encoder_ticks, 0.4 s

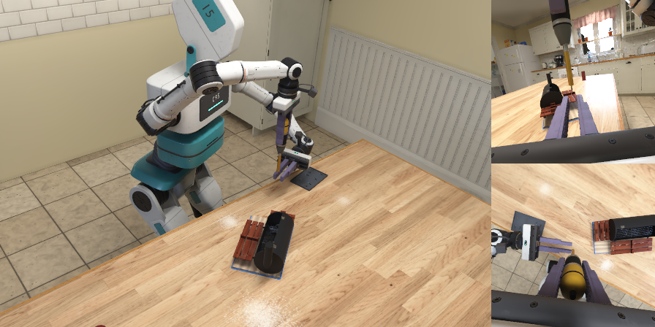R joints 136 7 -115 82 -42 84 61, 429 -8 291, 0 0 -100, 0 -100 0, 36. L joints 37 45 -60 94 -29 49 -101, 429 9 116, 0 -100 -1, -100 0 0, 17. Torso joints 287. Base. Camera 935 -1310 1094, -37 75 -55, 88 48 6
3591,2133,739,2979,1565,3000,2745,36,2469,2563,1370,3116,1723,2607,899,17,287,0,0,2048

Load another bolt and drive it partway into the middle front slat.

3573,2243,699,3051,1509,2978,2697,26,2598,2592,1300,3097,1632,2677,1016,17,288,0,0,2048
